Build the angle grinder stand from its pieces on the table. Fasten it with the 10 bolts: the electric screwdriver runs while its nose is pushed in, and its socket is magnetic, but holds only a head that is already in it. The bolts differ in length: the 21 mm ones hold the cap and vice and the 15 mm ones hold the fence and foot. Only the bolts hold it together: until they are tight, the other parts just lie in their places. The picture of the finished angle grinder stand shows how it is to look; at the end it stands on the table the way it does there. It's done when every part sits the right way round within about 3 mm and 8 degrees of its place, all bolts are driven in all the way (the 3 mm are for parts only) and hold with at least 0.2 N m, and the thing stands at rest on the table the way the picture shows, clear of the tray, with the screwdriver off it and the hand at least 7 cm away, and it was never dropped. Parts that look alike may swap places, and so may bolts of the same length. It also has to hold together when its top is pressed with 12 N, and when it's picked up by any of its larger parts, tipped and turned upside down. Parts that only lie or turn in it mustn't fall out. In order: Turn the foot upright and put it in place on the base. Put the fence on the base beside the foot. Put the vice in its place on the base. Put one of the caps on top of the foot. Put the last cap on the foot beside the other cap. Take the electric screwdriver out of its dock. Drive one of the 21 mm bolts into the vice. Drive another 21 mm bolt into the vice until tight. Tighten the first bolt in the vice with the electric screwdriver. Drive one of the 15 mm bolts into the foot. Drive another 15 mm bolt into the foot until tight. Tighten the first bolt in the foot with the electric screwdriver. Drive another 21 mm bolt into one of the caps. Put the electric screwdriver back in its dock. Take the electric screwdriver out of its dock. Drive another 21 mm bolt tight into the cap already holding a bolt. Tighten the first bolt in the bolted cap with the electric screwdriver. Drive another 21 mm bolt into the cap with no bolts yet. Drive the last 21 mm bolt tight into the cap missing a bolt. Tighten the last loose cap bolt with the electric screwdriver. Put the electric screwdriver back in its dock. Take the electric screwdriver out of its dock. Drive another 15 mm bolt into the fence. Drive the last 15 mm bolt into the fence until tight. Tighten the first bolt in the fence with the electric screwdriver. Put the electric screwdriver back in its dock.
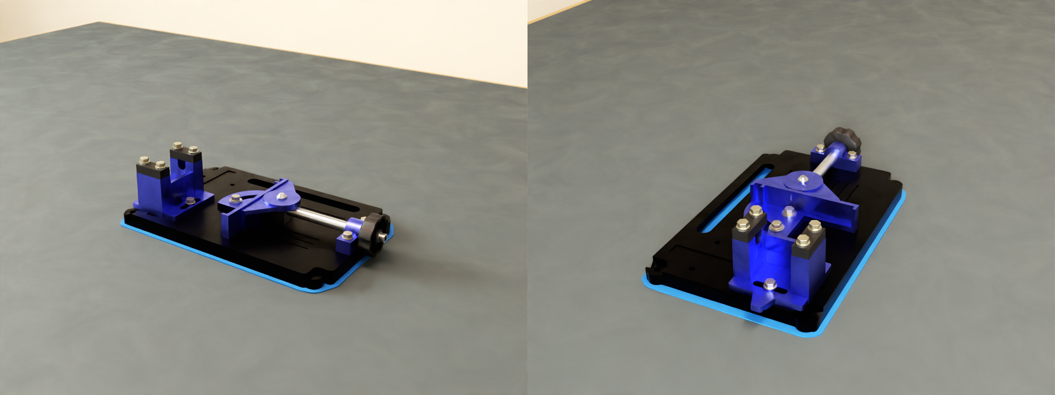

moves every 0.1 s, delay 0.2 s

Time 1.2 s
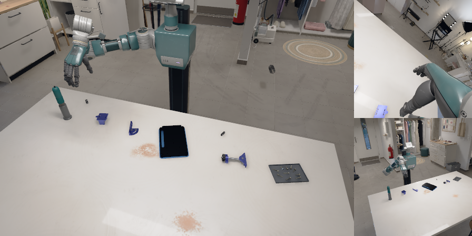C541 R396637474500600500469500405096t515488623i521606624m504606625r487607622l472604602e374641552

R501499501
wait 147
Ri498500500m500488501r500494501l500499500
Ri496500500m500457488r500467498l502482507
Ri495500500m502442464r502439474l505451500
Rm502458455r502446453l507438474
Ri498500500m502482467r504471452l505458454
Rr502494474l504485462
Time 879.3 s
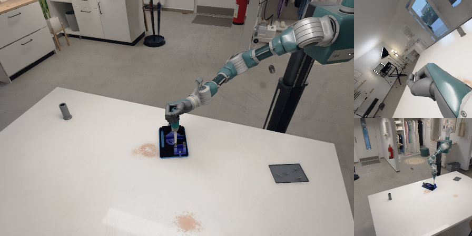C541 R495651417479509403402501521000t535565602i520540565m505537568r491530566l479529565e583646521

R501500500
R501501500
hold
R501501500
Ri499506492
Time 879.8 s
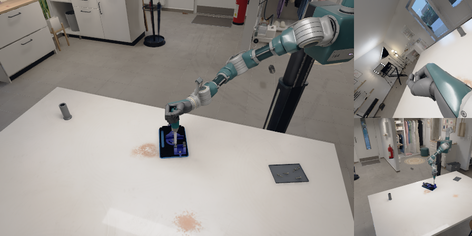C541 R495652416479509403402500521000t535565602i520540565m505537568r491530566l479529565e583646521

R501501500
R501499500
hold
hold
R502499500m500505487l498512483
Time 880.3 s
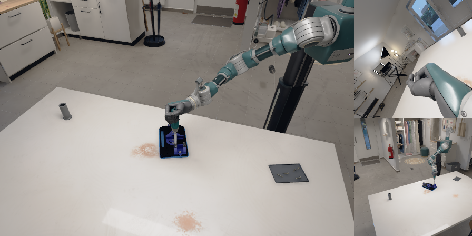C541 R495652416480510403402501521000t535565602i520540565m505537568r491530566l479529565e582646521

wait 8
Rr498510485l499513482
hold
hold
hold
Ri500506492
hold
hold
hold
Rr499511486
hold
Rl500513482
hold
Rl499513482
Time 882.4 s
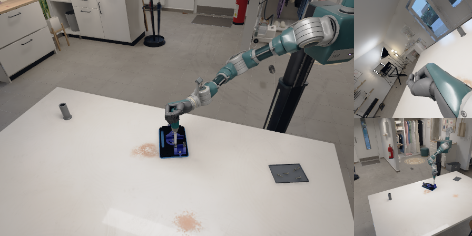C541 R495652416480509403402500521000t535565602i520540565m505537568r491530566l479529565e583646521

hold
hold
hold
hold
Rl498512483
hold
hold
hold
Rr499511486
hold
Rl499513483
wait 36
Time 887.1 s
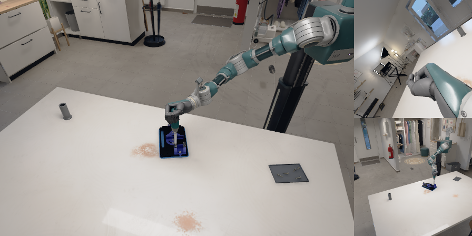C541 R495652416479509403402500521000t535565602i520540565m506537568r491530566l479529565e583646521

Rm500505488
hold
hold
hold
hold
hold
hold
hold
hold
Ri499506492
Rl499512482
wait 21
Ri500506492
hold
Rm500505487
Rl499513483
hold
hold
hold
hold
hold
R502498500
R502496500
hold
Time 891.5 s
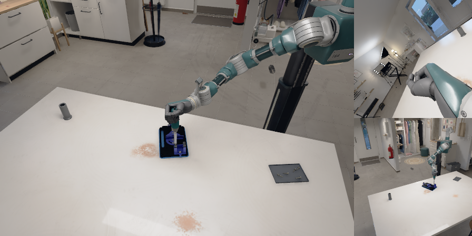C541 R495652416479510403402500521000t535565602i520540565m506537568r491530566l479529565e583646521

R503497499
hold
R503500499
hold
R501501499
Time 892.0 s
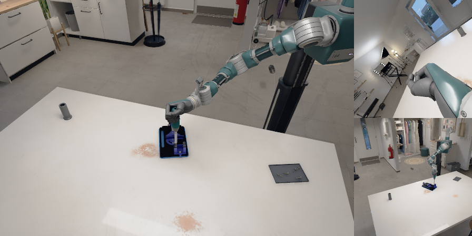C541 R496651416479509403402500521000t535565602i520540565m506537568r491530566l479529565e583646521

hold
R501501500e498499497
Re498499498
R501501500e497499498
R501501499e497498497
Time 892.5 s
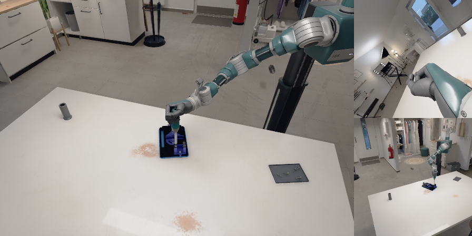C541 R496652416480509403402500521000t535565602i520540565m506537568r491530566l479529565e583646520

R500502499l498512483e497498497
R500502499e497499497
R501502499e497499497
R501501500e497498498
R502502500e497498498
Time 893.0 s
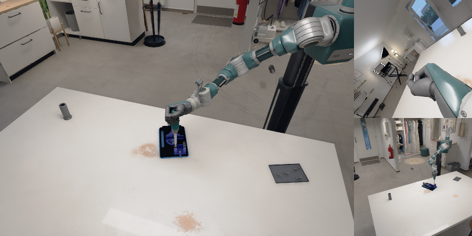C541 R495653416479509403402501521000t535565602i520540565m506537568r491530566l479528565e583647520

Re497498498
R501501500e497498498
Rl499513483e497497498
R501501500e497497498
R501500500e497497498
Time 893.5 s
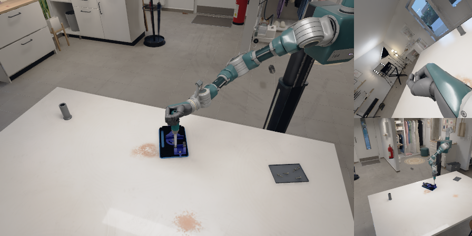C541 R495655416479509403402501521000t535565602i520540565m506537568r491530566l479528565e584648519

R501501500e497498498
R501500500e497498498
R502501500e497498498
Re497498498
R501501500e497499498
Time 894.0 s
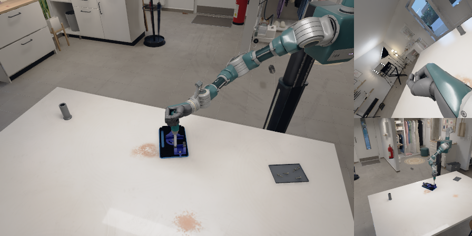C541 R495655416480509403402500521000t535565602i520540565m506537568r491530566l479529565e584647519

R501499500
Rm499505488
hold
hold
hold
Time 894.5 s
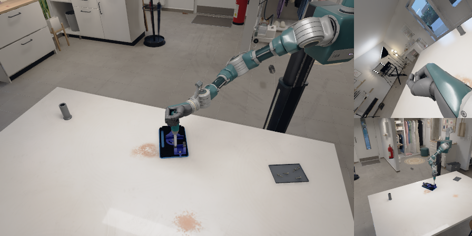C541 R495655416480510403402501521000t535565602i520540565m505537568r491530566l479529565e583647519

hold
hold
Rl499512482
hold
hold
hold
Rm500505487
hold
hold
Rr498511487
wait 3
Ri499506492
Re498498498
R501500500r499510486e498498497
R501501500e498499497
R501501499e497499497
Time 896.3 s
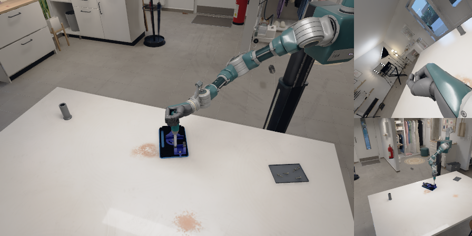C541 R496655416480509403402500521000t535565602i520540565m505537568r491530566l479528565e584647519

Re498500497
Re498500497
R501501500e499501497
R501502500e499502497
Re500502496
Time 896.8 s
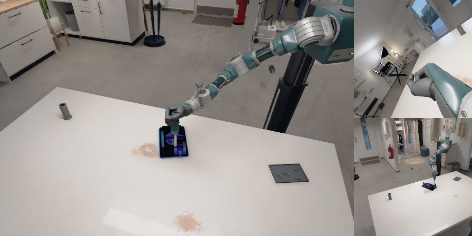C541 R495656415480510403402500521000t535565602i520540565m505537568r491530566l479528565e583647519

R501501500e500502496
Re501502496
Re501503497
Re500503497
R501501500499500500500e500503497
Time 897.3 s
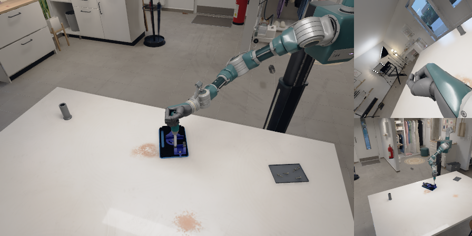C541 R495656415480510403402501521000t535565602i520540565m505537568r491530566l479528565e583647519

Rm501505488e501502497
Re501502496
Re502504496
Re502504496
Rr499510485e502504496
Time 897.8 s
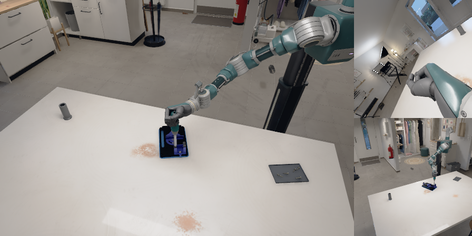C541 R495656415480510403402501521000t535565602i520540565m506537568r491530566l479528565e582646519

Rm500505487e502504496
Re502505496
Re502505496
Re502504496
hold
Rm499505488
hold
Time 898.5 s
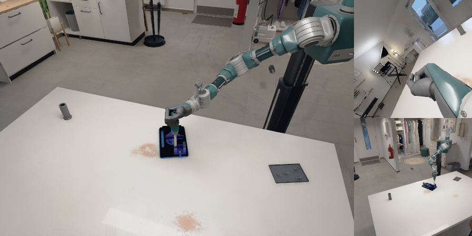C541 R495656415480510403402501521000t535565602i520540565m506537568r491530566l479528565e582646519

hold
hold
hold
hold
hold
hold
Ri500506492m500505487
hold
Rl499513483
hold
Rr500511486
hold
hold
hold
Rr499510486
hold
hold
hold
Rr498510486
hold
Rl498512483
hold
hold
hold
hold
hold
Rl499513483
hold
hold
hold
hold
Rr499511486
hold
hold
hold
hold
hold
hold
hold
Rm500505488
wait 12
Ri499506493
hold
Rm500505487
hold
hold
hold
hold
hold
hold
hold
hold
Ri499506492
hold
hold
hold
Rr499510485
hold
hold
hold
hold
R502502500e502506496
R502503500e502507496
R501504500e502508496
R501504500e503508496
Rl498512482e503507496
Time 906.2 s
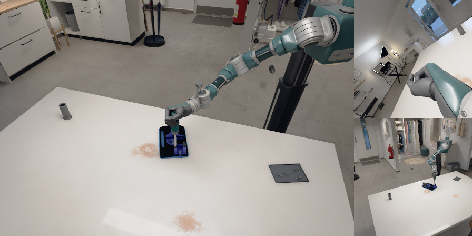C541 R495656415480510403402501521000t535565602i520540565m506537568r491530566l479529565e582647519

hold
hold
hold
hold
Rl499513483
